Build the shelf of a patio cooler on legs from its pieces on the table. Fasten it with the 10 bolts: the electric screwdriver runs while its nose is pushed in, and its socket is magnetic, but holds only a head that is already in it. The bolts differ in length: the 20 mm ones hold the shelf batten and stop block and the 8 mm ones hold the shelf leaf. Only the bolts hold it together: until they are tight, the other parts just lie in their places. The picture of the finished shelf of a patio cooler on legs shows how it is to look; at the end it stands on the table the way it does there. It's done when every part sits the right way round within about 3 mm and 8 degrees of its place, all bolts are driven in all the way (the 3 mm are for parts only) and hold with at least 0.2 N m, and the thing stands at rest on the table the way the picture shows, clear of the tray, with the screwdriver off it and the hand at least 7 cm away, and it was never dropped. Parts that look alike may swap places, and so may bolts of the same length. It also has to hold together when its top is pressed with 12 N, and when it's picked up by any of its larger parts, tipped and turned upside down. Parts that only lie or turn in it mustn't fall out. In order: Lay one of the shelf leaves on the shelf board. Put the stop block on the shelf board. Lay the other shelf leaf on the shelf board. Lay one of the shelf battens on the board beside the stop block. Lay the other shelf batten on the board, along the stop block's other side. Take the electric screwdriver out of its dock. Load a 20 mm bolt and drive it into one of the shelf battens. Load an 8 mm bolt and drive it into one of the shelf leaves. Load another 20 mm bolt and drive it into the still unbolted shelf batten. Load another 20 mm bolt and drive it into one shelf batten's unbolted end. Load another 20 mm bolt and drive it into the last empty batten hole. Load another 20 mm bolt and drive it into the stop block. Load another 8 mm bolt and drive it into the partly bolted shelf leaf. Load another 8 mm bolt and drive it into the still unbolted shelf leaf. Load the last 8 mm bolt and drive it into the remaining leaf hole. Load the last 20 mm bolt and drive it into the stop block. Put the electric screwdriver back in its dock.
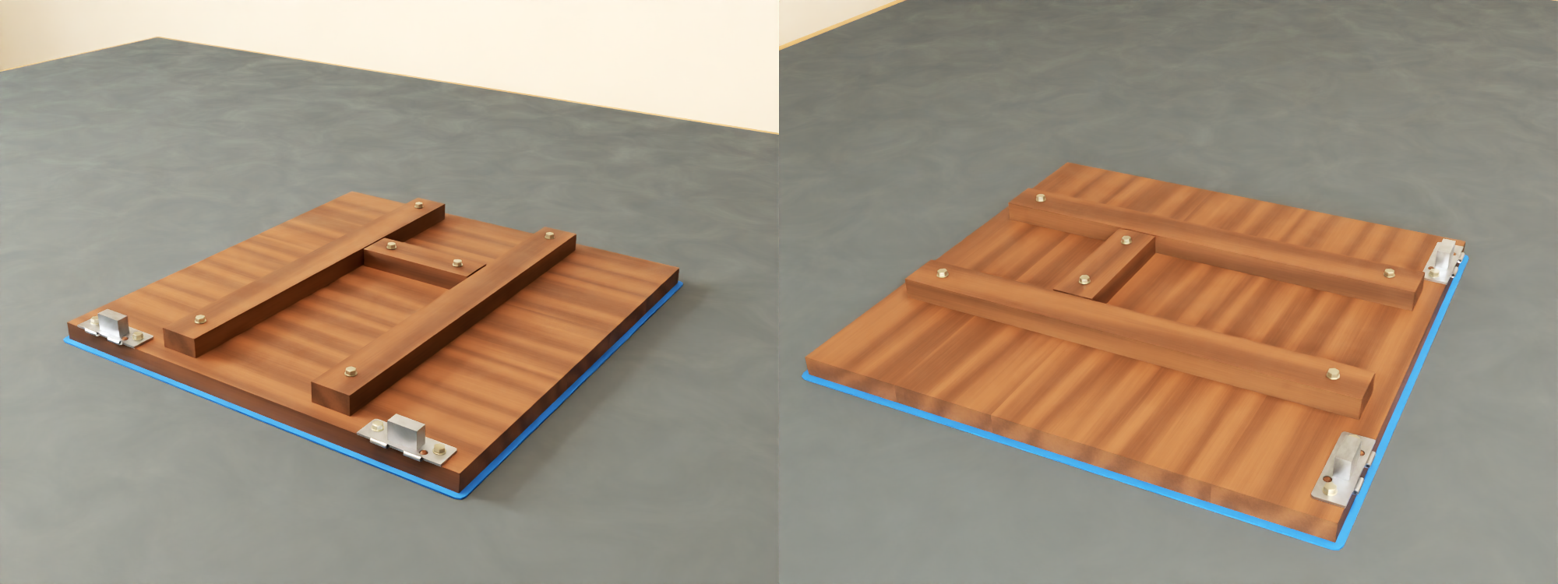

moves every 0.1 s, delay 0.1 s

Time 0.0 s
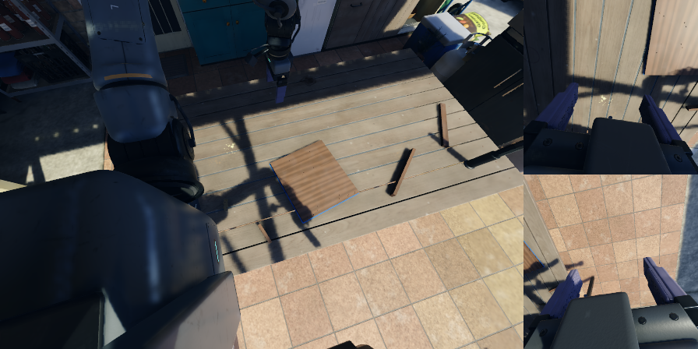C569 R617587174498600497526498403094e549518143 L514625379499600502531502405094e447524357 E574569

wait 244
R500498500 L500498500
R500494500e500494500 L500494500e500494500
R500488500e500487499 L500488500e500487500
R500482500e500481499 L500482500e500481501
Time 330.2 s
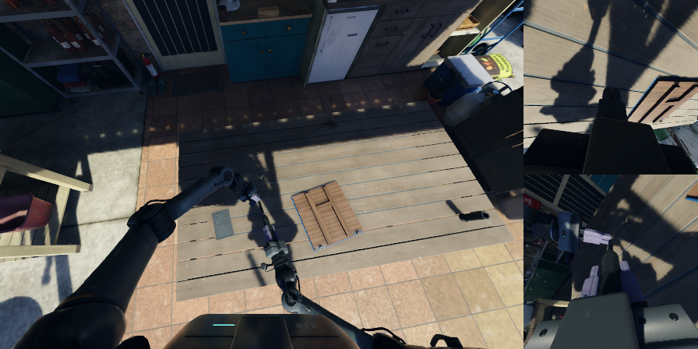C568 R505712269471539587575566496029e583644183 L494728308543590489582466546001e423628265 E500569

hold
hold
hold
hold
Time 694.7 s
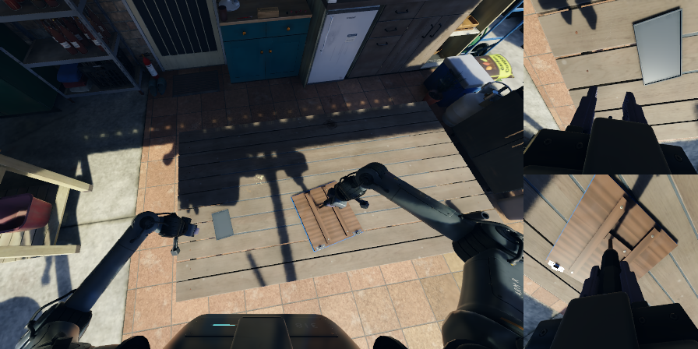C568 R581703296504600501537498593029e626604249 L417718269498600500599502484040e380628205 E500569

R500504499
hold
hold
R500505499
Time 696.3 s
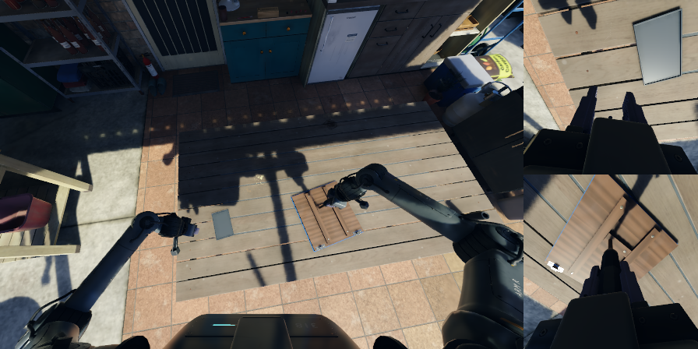C568 R581704295503600501537498593029e627604249 L417718269498600500599502484040e380628205 E500569

hold
R500504499
hold
R500504499
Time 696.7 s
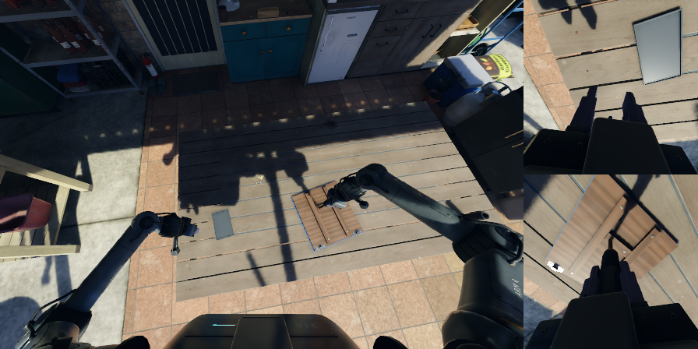C568 R581704295503600501537498593029e627604249 L417718269498600500599502484040e380628205 E500569

hold
R500505500
hold
hold
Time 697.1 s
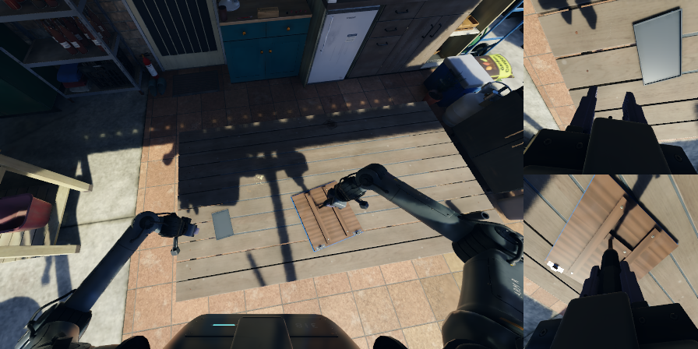C568 R581704296503600501537498593029e626604249 L417718269498600500599502484040e380628205 E500569

R499504499
hold
R500504499
hold
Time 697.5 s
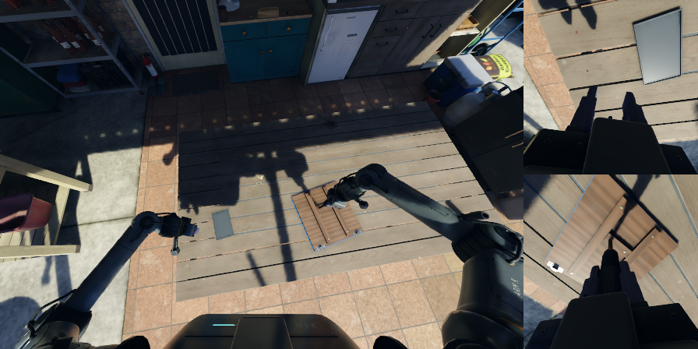C568 R581704295504600501537498593029e626604249 L417718269498600500599502484040e380628205 E500569

hold
R500504500
hold
R500505499
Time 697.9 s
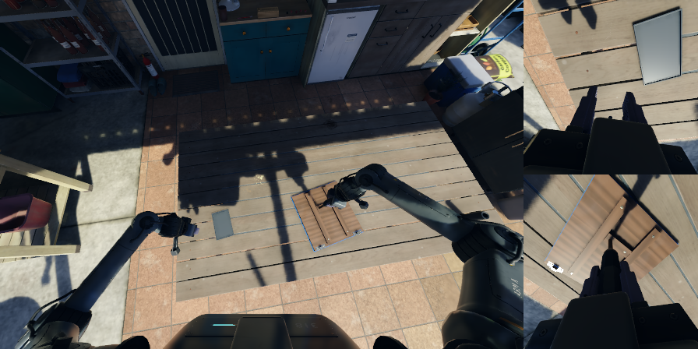C568 R581704295503600501537498593029e626604249 L417718269498600500599502484040e380628205 E500569

hold
R499504499
hold
hold
